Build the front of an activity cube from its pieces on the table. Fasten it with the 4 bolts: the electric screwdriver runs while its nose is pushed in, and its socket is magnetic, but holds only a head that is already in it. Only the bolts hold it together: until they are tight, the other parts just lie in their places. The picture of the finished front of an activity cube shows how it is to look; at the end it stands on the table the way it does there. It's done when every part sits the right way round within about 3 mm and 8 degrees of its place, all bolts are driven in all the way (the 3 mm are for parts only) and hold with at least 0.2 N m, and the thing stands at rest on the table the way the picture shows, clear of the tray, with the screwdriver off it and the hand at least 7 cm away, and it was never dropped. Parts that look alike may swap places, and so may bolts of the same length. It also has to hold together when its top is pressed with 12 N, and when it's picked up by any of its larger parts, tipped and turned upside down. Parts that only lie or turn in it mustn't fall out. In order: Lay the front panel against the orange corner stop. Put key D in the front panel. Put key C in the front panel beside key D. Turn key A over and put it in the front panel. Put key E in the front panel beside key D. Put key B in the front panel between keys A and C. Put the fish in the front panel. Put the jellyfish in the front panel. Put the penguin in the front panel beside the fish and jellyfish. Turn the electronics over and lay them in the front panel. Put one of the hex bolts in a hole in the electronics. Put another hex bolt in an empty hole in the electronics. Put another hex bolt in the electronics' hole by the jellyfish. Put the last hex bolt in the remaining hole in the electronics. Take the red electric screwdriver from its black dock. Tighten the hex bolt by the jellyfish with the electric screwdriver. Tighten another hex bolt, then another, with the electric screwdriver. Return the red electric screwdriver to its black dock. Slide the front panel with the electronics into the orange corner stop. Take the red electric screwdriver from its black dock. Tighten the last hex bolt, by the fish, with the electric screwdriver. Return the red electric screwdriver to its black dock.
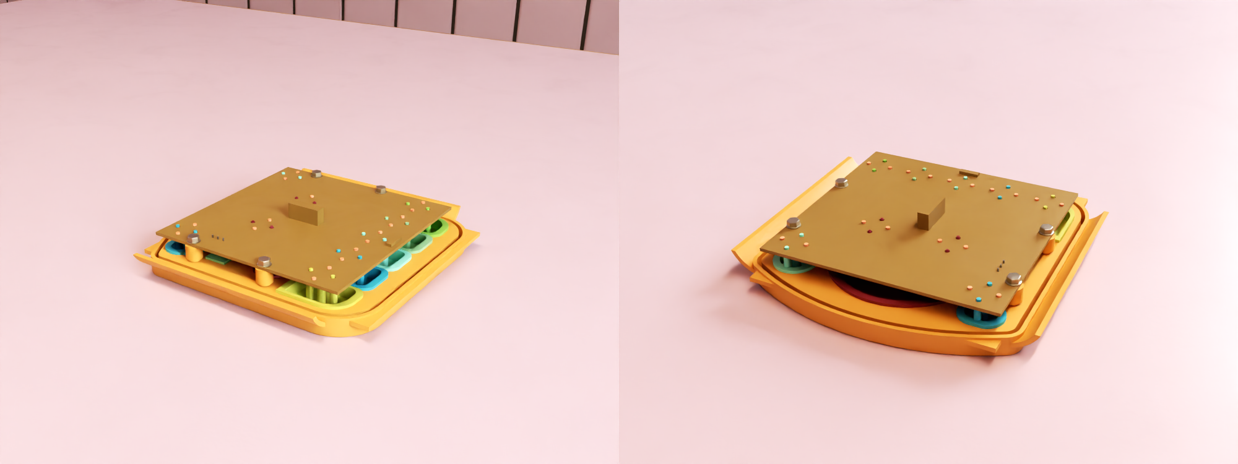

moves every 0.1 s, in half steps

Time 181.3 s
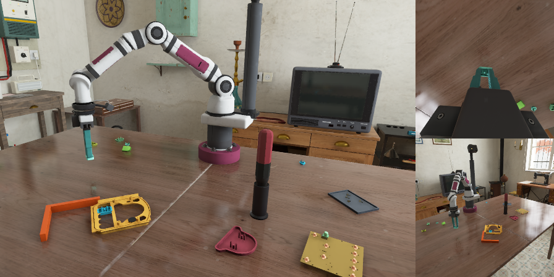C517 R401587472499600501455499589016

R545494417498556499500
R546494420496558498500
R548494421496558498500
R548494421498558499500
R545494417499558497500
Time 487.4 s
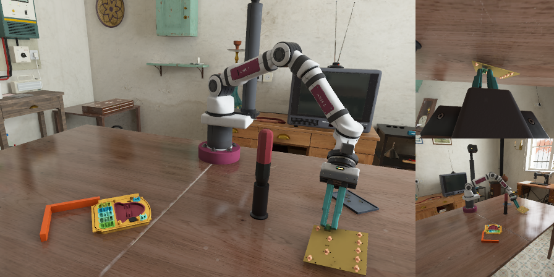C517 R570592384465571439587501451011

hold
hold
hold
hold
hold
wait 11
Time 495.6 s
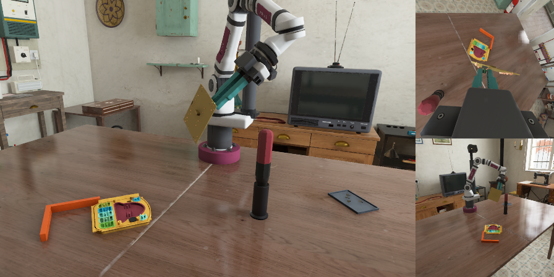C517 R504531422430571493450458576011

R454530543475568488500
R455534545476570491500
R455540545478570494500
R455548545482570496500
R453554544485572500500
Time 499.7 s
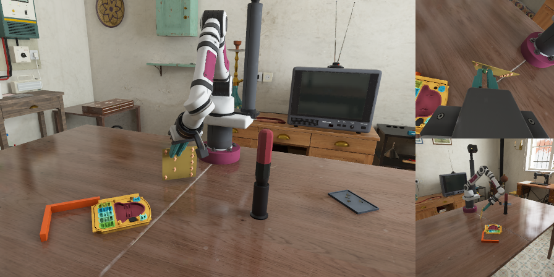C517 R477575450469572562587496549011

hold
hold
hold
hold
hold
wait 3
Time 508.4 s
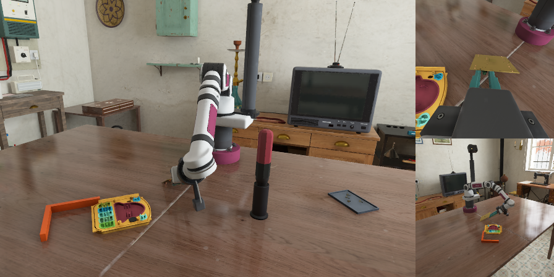C517 R481592435474557578595499532018

R504542482
R502538486
R502524486
R506512483
R508504484499500502500
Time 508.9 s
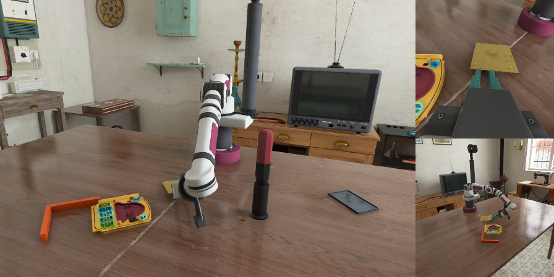C517 R482600432474557578595499532018

R506502487
hold
hold
hold
hold
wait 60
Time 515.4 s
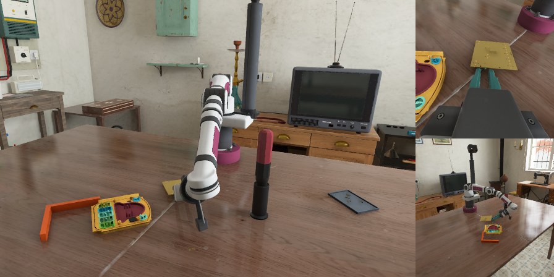C517 R483600429474557578595500532018

R502494496
R505480489499500497500
R504470486497496492505
R503468495494488480500
R499470506490482469500
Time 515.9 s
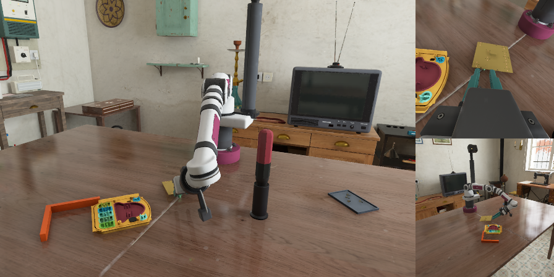C517 R484594428476562574592492537023

R498476514486478463500
R495480520484472459500
R492482523479466455500
R490484526476460451500
R491486529473454450503
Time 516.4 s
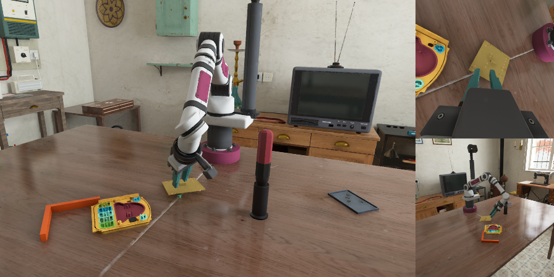C517 R482590434485582554568469566023

R493486530472450452500
R493486530471448453500
R491486529468448459494
R492484527466446464500
R491482524466446469500
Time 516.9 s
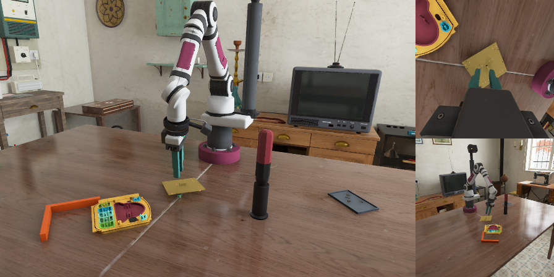C517 R480586441500597522517478596020

R493484521470452475500
R493488521472456480500
R494492522472458485500
R496498518475464488500
R498504514478468490500
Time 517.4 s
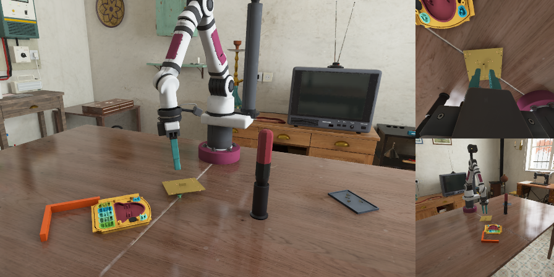C517 R479584446511599500481502598020

R498512510482474492500
R501520503489484495500
R503520499495492497500
R503512499
hold
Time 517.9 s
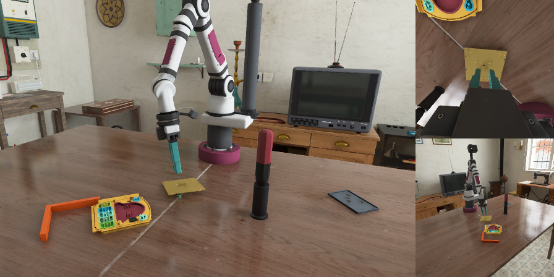C517 R479588447516598492469513594020

hold
hold
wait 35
R503506499
R505516498
R510526498500498500500
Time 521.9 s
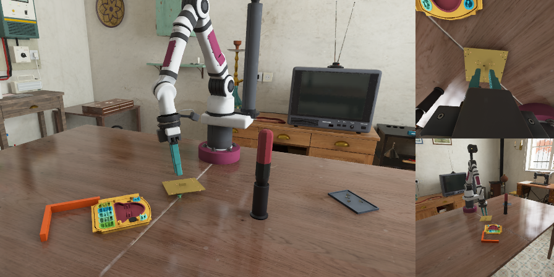C517 R480590447516598492469513594020

R514534498
R512534497
R508528497
R506522496
R505516498
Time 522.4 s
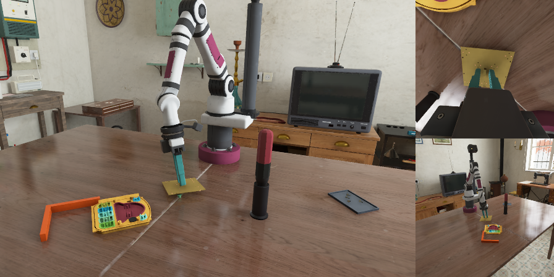C517 R482598446516598492468513594020

R503510499
hold
R500500500
R500500500499500502480
R500500500
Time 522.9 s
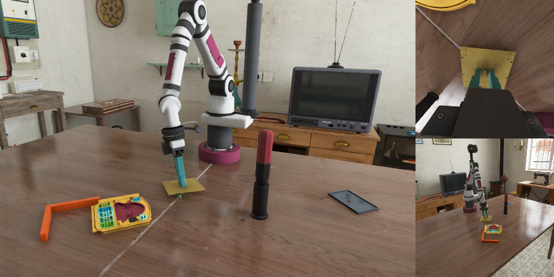C517 R483599446515598492468513594016

hold
hold
hold
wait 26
R500498500
R500486500500498500500
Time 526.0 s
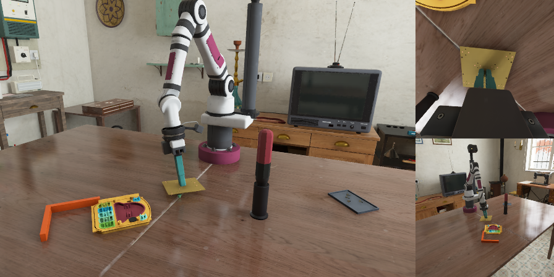C517 R483598446515598491468513594005

R501470498500496500500
R494458493497478503500
R485454484495454506500
R477460478493438510500
R471474471492432512500
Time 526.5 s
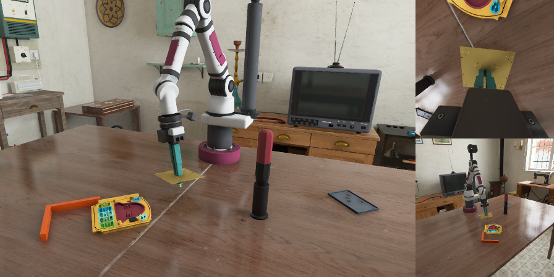C517 R480589443514599492442514580005

R470484469492428512500
R470492469492428512500
R470494469492428512500
R472496470494428513500
R474496470494428513500
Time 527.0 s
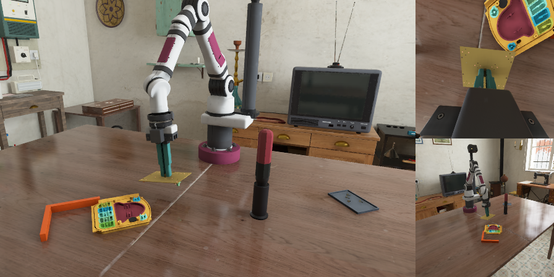C517 R471586434508599493402509520005

R476498471494428513500
R474498470496428514500
R472496470497428512500
R471494471497428512500
R471494473497428512500
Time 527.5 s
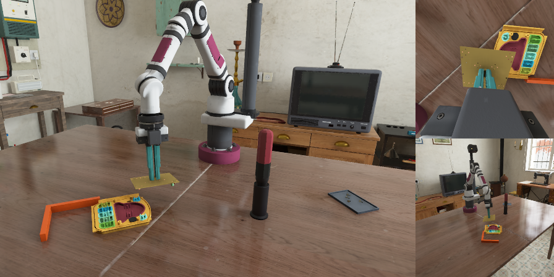C517 R464585427503600494410500455005

R472496474499428513500
R471496471500428513500
R471494471501428512500
R470496470501428512500
R468498470501428512500
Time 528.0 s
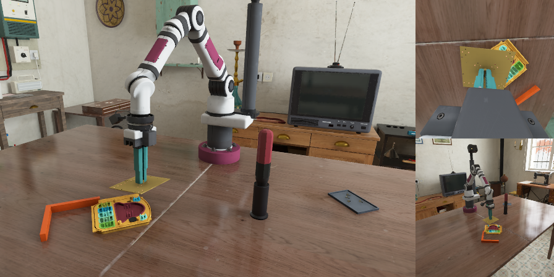C517 R456584419497600495457494410005

R468500470503428512500
R468502470504428511500
R468506465504428511500
R469516468506430511500
R474526470506434511500
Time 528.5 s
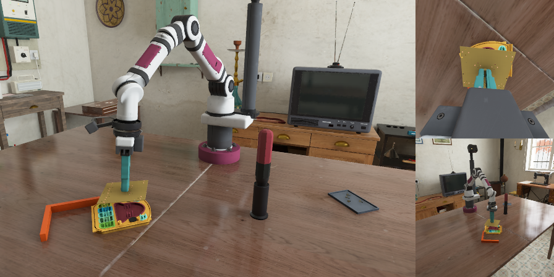C517 R449586412492600496515497401005

R483532479503450508500
R492534490502470505500
R497524497501486503500
hold
hold
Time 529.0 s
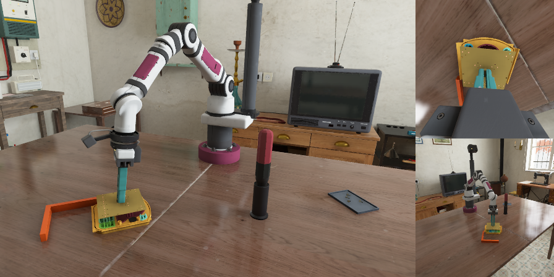C517 R446592409489599496540500408005

hold
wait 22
R500502500
R502506501
R503508499
R503510499
